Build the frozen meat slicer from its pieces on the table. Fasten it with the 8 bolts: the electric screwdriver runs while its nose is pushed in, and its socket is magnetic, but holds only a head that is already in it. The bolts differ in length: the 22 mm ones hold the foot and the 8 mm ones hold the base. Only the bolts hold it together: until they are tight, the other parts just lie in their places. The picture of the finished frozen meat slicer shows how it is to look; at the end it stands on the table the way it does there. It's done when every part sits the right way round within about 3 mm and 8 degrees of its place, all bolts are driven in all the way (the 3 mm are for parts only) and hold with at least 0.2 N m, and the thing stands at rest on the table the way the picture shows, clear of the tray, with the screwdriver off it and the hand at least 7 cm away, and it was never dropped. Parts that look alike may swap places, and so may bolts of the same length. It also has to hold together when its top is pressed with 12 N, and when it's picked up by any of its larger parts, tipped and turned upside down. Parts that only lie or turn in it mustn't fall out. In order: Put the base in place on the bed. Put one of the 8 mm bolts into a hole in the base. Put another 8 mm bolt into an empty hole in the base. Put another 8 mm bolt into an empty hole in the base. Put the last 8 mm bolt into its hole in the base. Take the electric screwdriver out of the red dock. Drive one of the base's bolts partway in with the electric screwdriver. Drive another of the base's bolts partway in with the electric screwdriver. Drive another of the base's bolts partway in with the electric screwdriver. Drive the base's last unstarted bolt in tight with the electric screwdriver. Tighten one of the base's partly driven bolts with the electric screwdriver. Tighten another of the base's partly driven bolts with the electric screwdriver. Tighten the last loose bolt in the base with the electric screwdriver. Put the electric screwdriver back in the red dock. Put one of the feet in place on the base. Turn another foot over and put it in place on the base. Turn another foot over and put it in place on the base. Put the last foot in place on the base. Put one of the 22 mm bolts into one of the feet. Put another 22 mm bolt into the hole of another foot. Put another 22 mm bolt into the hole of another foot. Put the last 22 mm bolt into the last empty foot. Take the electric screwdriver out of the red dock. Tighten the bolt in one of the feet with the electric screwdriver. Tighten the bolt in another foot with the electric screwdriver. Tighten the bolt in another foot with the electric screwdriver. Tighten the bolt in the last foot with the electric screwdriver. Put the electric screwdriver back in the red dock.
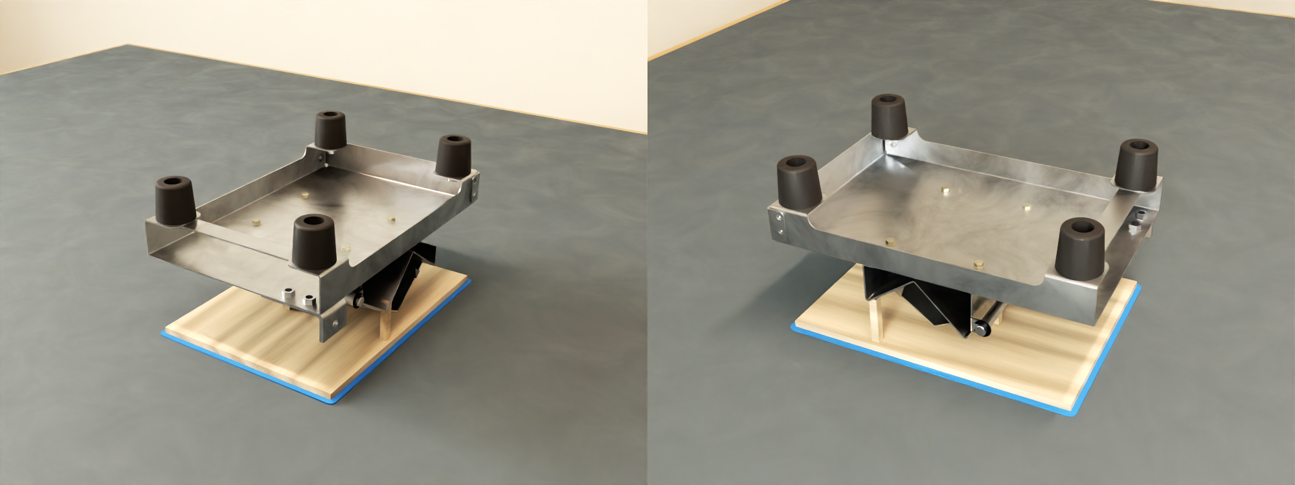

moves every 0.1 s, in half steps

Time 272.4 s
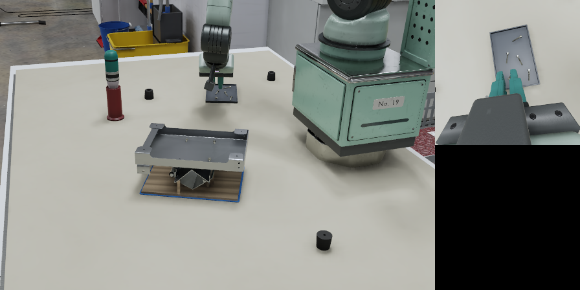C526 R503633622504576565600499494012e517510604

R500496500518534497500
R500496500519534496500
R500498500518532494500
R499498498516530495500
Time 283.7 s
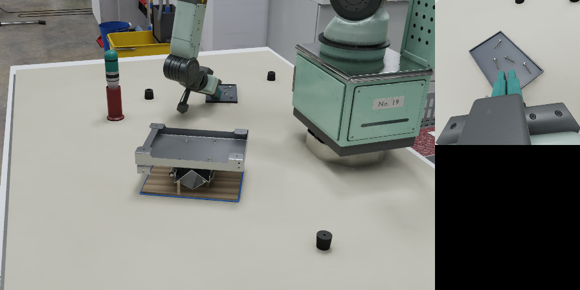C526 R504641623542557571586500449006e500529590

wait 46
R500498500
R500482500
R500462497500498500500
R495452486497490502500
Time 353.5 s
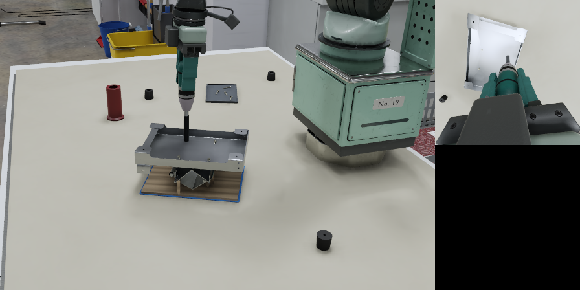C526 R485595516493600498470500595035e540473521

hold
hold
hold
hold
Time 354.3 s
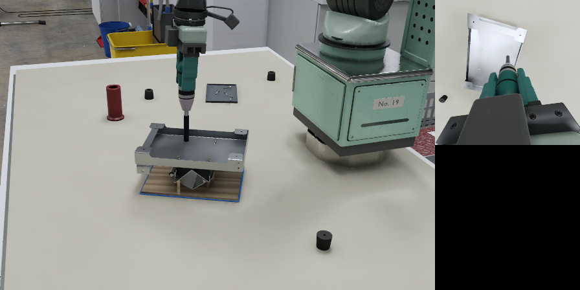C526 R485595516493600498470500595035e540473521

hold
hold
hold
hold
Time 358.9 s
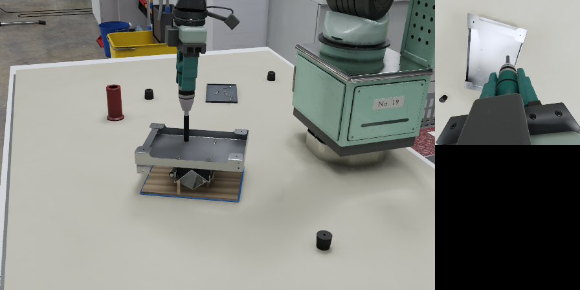C526 R485595516493600498470500595035e540473521

hold
hold
hold
hold
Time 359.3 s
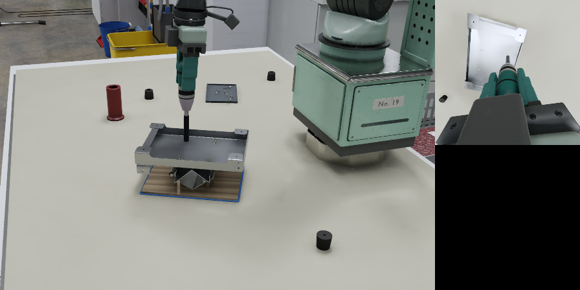C526 R485595516493600498470500595035e540473521

hold
hold
hold
R500498500
R500490500
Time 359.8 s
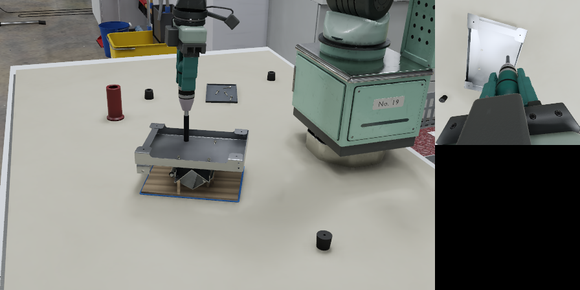C526 R485595516493600498470500595035e540473521

R498482497499500498500
R493476490498500494500
R484480479497500490500
R474490465494500485500
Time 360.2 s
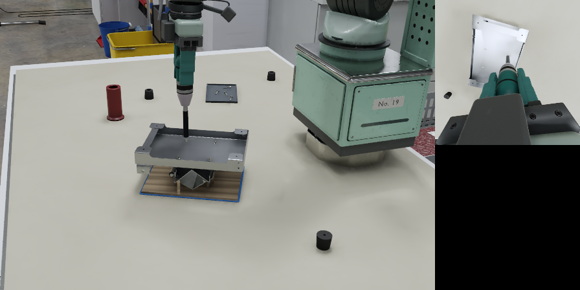C526 R483591514497600497470502595035e540473521

R465498454490500480500
R464502452489500478500
R468502457490500480500
R473504460492500483500
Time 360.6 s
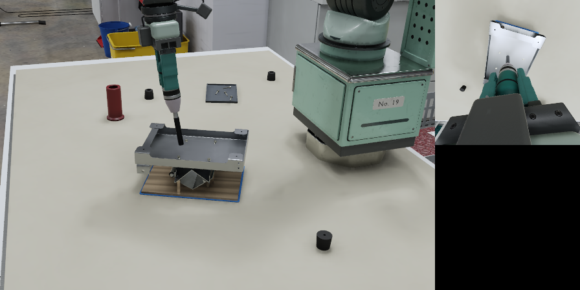C526 R476591504512599490471513595035e530480518

R479508468493500488500
R488514481495500494500
R496514491498500497500
hold
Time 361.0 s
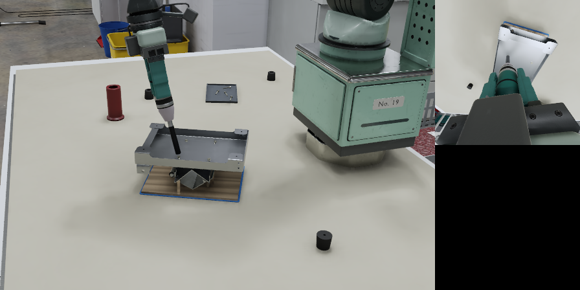C526 R474594499519597487472518594035e525485517

hold
R500498500
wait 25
R500500500
R500504500
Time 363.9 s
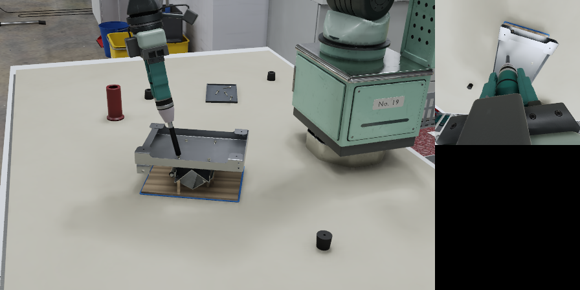C526 R474595499519597487472518594035e525485517

R501508502
R501508502
R501508502
R500510500
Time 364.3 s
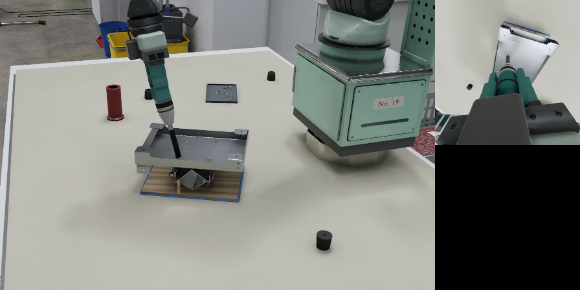C526 R474596499519597486472518594035e524486517

hold
hold
R504504499
R510504497503500508500
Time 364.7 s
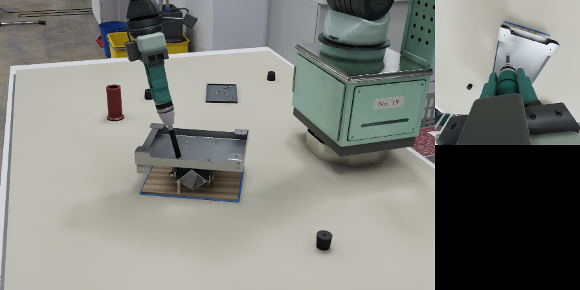C526 R474596499519597486472519594035e524486517

R517504492508500514500
R523504490510500520500
R526504488511500522500
R527506490511502522500
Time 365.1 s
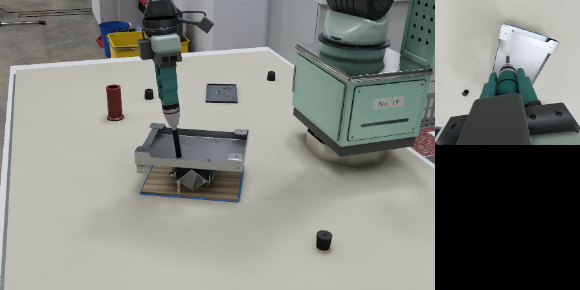C526 R478596497506600492470509595035e532481514

R524508489510500520500
R521508492506500515500
R515508496506500511500
R509508498
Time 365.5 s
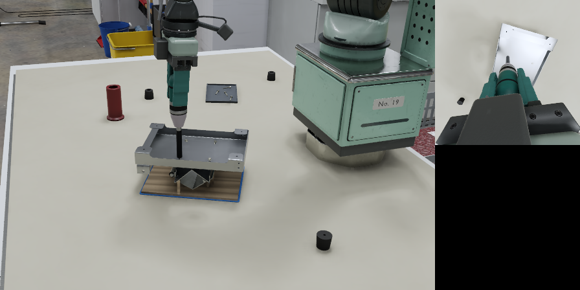C526 R482595496494600498470500595035e540478510

hold
hold
hold
hold
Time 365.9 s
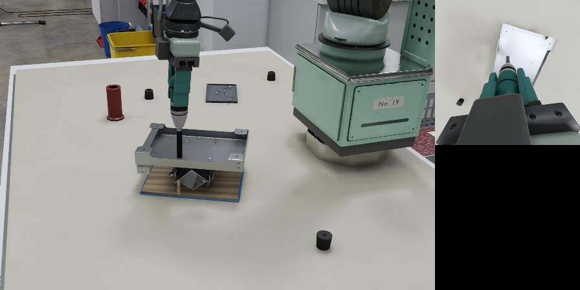C526 R482595496493600498470500595035e541478510

hold
hold
R503504500
R503500500
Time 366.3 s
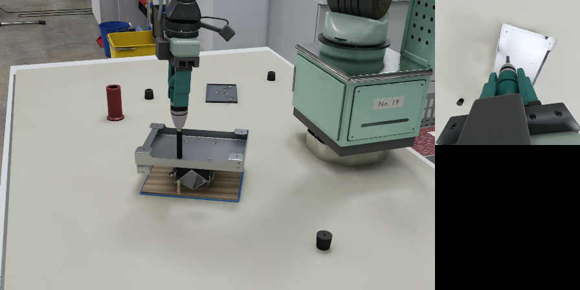C526 R482595496493600498470500595035e541478510

R503498500
hold
hold
hold
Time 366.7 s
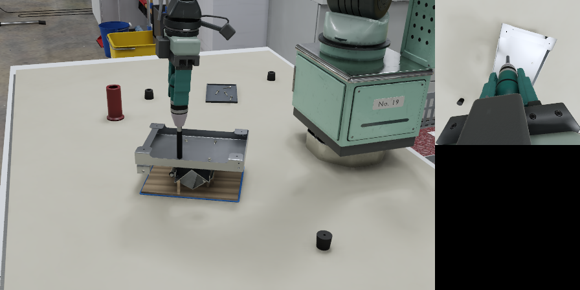C526 R482595496493600498470500595035e541478510

hold
hold
hold
hold
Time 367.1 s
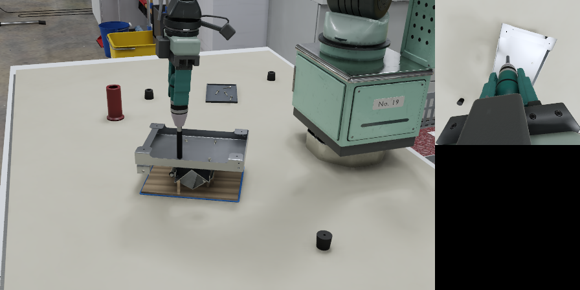C526 R482595496493600498470500595035e541478510

hold
hold
hold
hold
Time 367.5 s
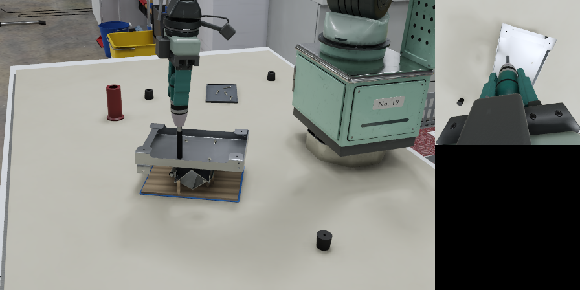C526 R482595496493600498470500595035e541478510

hold
hold
hold
hold
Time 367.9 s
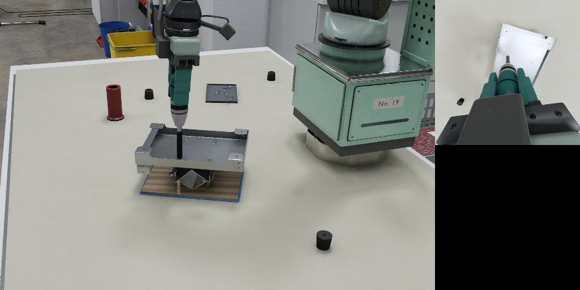C526 R482595496493600498470500595035e541478510

hold
hold
hold
hold
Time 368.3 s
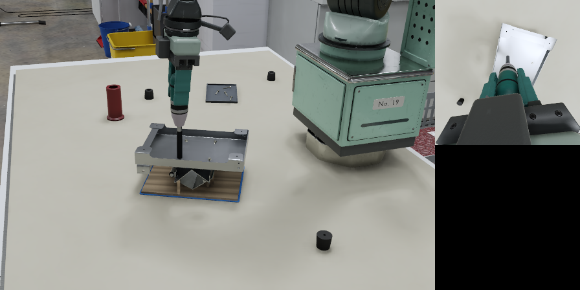C526 R482595496493600498470500595035e541478510

hold
hold
hold
hold
